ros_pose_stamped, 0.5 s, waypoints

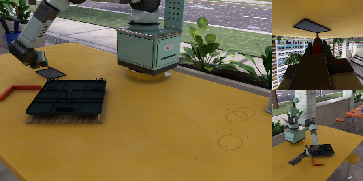R 405 -327 81, -65 -57 -49, 72 -67 -18, 35. Camera 1030 854 479, -69 -61 -39, -67 74 2
pose: {position: {x: 0.4051, y: -0.3272, z: 0.0811}, orientation: {x: 0.773, y: 0.387, z: -0.487, w: 0.128}}
gripper: {position: 0.0354}

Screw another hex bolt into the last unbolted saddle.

pose: {position: {x: 0.3992, y: -0.3317, z: 0.0796}, orientation: {x: 0.772, y: 0.387, z: -0.488, w: 0.128}}
gripper: {position: 0.0254}
